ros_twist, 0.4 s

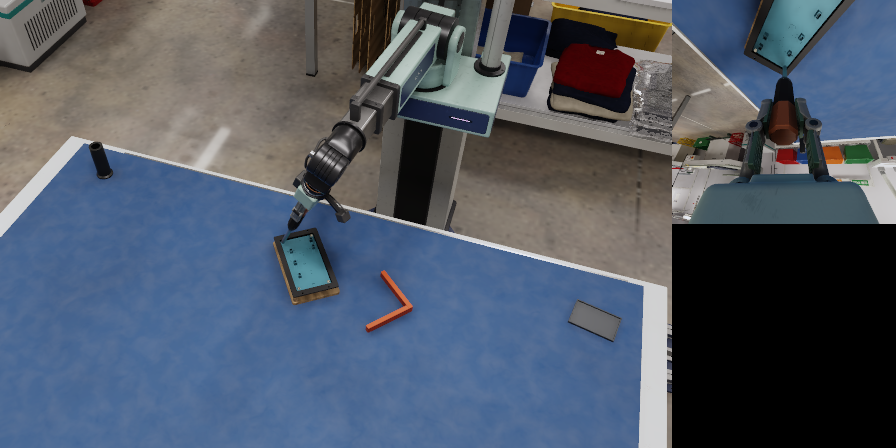R 585 -162 209, -16 -35 -92, 95 -31 -5, 27. Base. Camera 1595 255 1390, -63 -21 -75, -32 95 1

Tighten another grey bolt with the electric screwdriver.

twist: {linear: {x: 0.044, y: 0.077, z: 0.075}, angular: {x: 0.31, y: -0.13, z: 0.00}}
gripper: {position: 0.000}
cmd_vel: {linear: {x: 0.000, y: 0.000}, angular: {z: 0.000}}
